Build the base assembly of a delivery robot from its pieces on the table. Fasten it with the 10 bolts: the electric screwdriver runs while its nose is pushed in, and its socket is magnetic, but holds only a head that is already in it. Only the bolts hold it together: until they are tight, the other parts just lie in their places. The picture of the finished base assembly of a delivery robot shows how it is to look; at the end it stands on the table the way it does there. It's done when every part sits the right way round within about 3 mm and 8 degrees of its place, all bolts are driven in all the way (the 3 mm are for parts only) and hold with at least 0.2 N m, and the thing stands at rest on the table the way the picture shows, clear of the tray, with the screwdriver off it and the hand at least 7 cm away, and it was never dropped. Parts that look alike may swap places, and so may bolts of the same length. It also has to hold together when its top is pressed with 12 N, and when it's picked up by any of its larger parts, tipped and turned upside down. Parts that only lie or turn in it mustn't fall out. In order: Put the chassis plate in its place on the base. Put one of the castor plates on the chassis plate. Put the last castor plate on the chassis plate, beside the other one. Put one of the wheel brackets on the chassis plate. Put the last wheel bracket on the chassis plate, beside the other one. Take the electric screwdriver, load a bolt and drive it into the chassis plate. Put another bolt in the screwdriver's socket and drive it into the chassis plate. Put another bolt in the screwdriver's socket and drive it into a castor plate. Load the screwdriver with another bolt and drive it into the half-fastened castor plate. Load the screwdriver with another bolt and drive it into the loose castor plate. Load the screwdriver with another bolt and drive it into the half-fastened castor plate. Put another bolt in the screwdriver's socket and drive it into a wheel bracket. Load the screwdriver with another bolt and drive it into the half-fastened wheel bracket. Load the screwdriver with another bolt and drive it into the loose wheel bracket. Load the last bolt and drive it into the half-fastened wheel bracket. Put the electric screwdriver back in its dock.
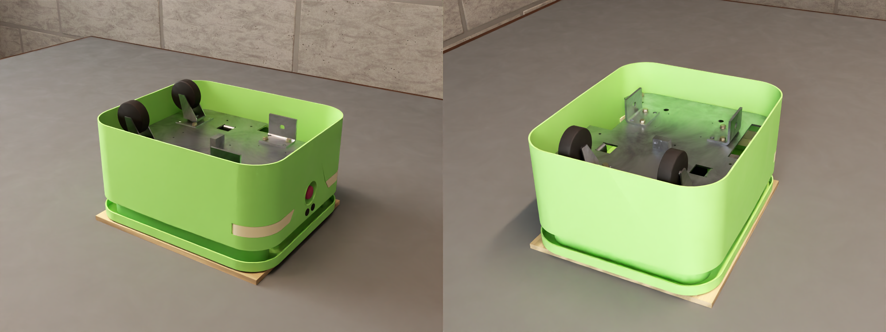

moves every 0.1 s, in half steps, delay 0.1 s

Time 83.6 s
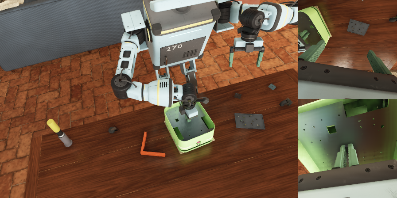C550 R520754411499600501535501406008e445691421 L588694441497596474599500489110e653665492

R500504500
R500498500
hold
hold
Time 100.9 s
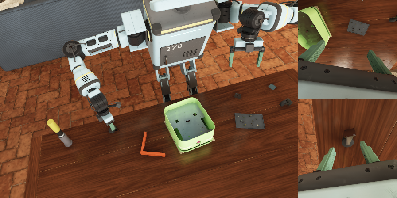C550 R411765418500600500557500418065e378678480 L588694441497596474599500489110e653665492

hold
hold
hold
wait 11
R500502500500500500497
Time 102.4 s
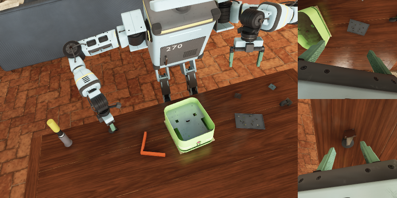C550 R411766418499600500557500418065e378678479 L588694441497596474599500489110e653665492

R497516499
R497532499
R497538499
R497536499500500500497
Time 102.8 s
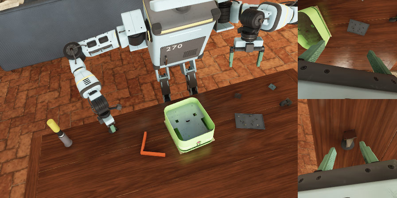C550 R410770417500600500557500418062e378679478 L588694441497596474599500489110e653665492

R498532501500500500507
R500528500
R500518500
R500508500
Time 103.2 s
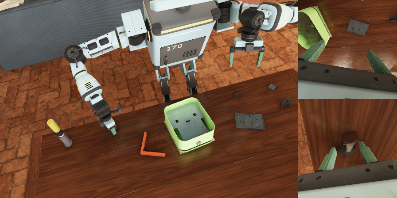C550 R410777417500600500557500418059e379681475 L588694441497596474599500489110e653665492

hold
hold
R500500500500500500460
R500500500500500500460
R500500500500500500460
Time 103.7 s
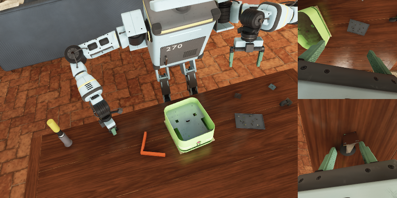C550 R410778417500600500557500418053e379682475 L588694441497596474599500489110e653665492

R500500500500500500461
hold
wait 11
R500490500 L491502499501500502494
R500474500 L475506495
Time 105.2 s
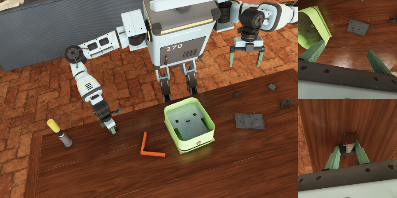C550 R410778417500600500557500418038e380682475 L588694441497596474599500489110e653665492

R511456501499494498500 L453512492504498505487
R530440503502486493500 L429516488508496510500
R554438505501474485500 L412520487511494515484
R576452509501458477500 L405522485515492520500
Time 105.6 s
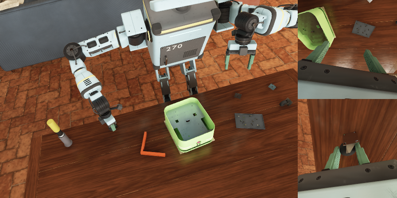C550 R413769418502600500561499421038e378679478 L578696439493597477599505490091e648665484

R586466512497450472500 L403522486516490522483e450512445
R583472511494448470500 L401520486518490524500
R576474509492448469500 L401520486519490525484
R572476508489448468500 L401524486521490525500
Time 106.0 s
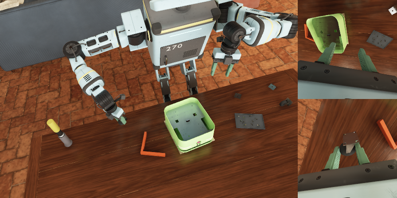C550 R430760420521598503583484447038e378678478 L557701436478597488598522499060e637668471

R566474508487448466500 L400522484520492523488
R563474507483448468500 L400520484519492521500e438524459
R563476505479452467500 L403520486518492517500
R561476507479454467500 L408520484516494516500
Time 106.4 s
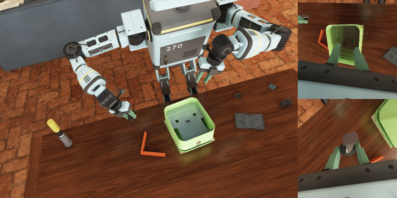C550 R446754422542590506590459485038e379678477 L535706432462593501592537510034e624675461

R559476508477454468500 L420524486510496511500
R559476508472454467500 L436530491504496507500
R559476508468458466500 L455534498501498504500
R559476506467460464500 L473530502
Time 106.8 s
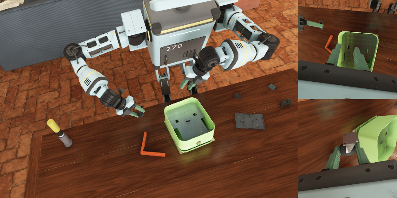C550 R459749424561578509575439525038e379680475 L517712429455589507588544517034e611680455

R559474506465462465500 L486520502
R558474509464464466500 L494510500
R559474508461466464500
R562474509458470463500
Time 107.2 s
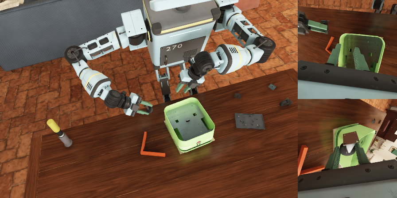C550 R472744425577562511545433559038e381682472 L513716429454588507588544518034e608683454

R564472509457472464500
R566470510455474464500e512514473
R570466509455478464500 Le502494499
R574464507455480464500
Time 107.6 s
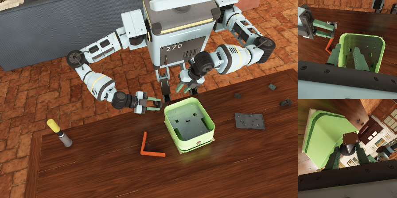C550 R487737428590542513512449585038e383685467 L513716429454588507588545517034e608683454

R575468509458484469500e522540472
R568474507467490475500
R555476507475494481500e518544486
R541482503483496487500
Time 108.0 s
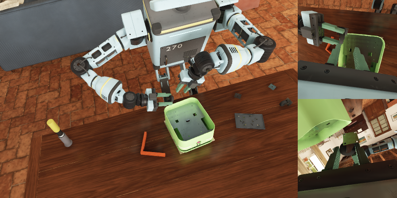C550 R503730429596524514492476597038e388692461 L513716429454588507588544517034e608682454

R524490503491498492500
R511494501
hold
hold
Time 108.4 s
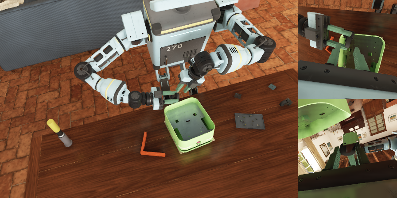C550 R509728430597519514489485598038e390697459 L513716429454588507588545517034e608682454

hold
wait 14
L500502500500500500497
L496512501502500499500
L490524503
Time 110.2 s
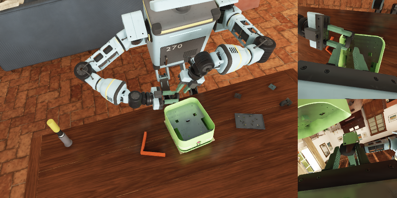C550 R509728430597519514489485598038e390697459 L513717429454588507588544518031e608682454

L486530502503500501500
L486532502503500501497
L489530504502502499507
L489522504
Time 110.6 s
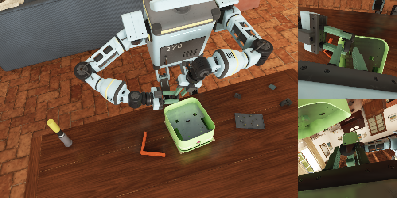C550 R509728430597519514489485598038e390697459 L510723430454588509588544518028e606686453

L492514502
L496508501
hold
hold
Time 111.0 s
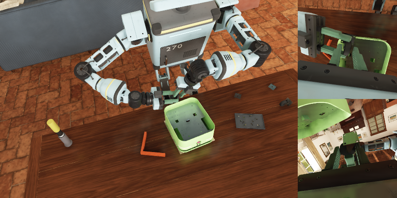C550 R509728430597519514489485598038e390697459 L508726430454588509588544518028e605688453

L500500500500498500472
hold
hold
L502500499
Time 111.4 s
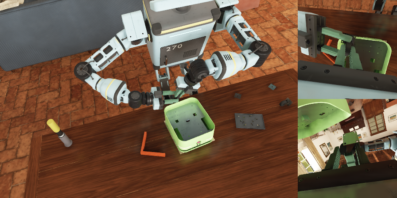C550 R509728430597519514489485598038e390697459 L508726430454588509588544518012e605688453

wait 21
R498500501499500498515
R498500501499500498513
hold
hold
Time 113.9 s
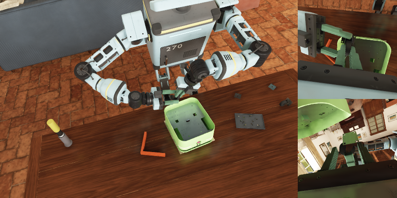C550 R509728430597518514488485598052e390698459 L509726430454588509588544518012e605688453

R491498499e497504509
R475496495
R458492493501502504500e480488528
R444486489503502510500
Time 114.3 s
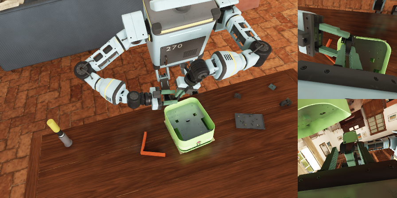C550 R506727430597518514488485598051e389697461 L509726430454588509588544518012e605687453

R441484488509506520500 L502494499496506499500
R453486484514514535500 L508486499489516499500
R466492486517520545500 L513488502485528499500
R472494486517524545500 L514494504480542498500e502486499
